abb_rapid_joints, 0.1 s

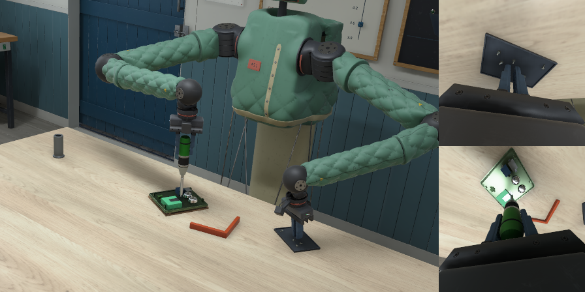R joints 77 28 -83 109 79 -94 42, 686 27 221, 0 0 -100, -62 79 0, 36. L joints 62 70 -87 112 75 -83 -161, 599 450 29, -18 8 -98, -42 -91 0, 8. Torso joints 715. Base. Camera 2083 1066 898, -79 -51 -35, -57 82 9
T_ROB_R: MoveAbsJ [77.2,27.7,-82.6,109.1,79.4,-94.4,41.9], vmax, fine, tool0;
T_ROB_R: g_MoveTo 36.2;
T_ROB_L: MoveAbsJ [62.5,69.7,-87.5,111.9,75.5,-83.1,-161.0], vmax, fine, tool0;
T_ROB_L: g_MoveTo 7.8;
Set_torso [715.1];
Set_base [0.0,0.0,0.0];

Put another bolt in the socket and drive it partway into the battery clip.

T_ROB_R: MoveAbsJ [76.6,27.6,-83.0,108.8,78.7,-93.9,41.7], vmax, fine, tool0;
T_ROB_R: g_MoveTo 25.7;
T_ROB_L: g_MoveTo 8.9;
